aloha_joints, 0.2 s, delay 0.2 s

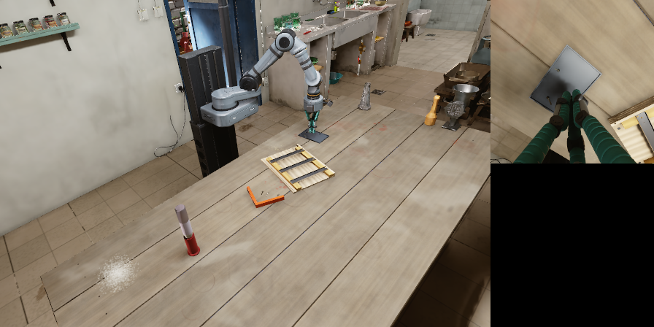R joints -60 30 36 116 -8 31 119, 431 305 810, 1 0 -100, 99 -12 1, 6. Torso joints 708. Base. Camera 1296 -894 1657, -64 51 -58, 67 73 -10
[-1.049, 0.528, 0.633, 2.033, -0.135, 0.544, 2.073, 0.05, 0.708, 0.000, 0.000, 0.000]

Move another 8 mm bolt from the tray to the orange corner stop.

[-0.899, 0.528, 0.543, 2.124, -0.136, 0.545, 1.690, 0.00, 0.708, 0.000, 0.000, 0.000]
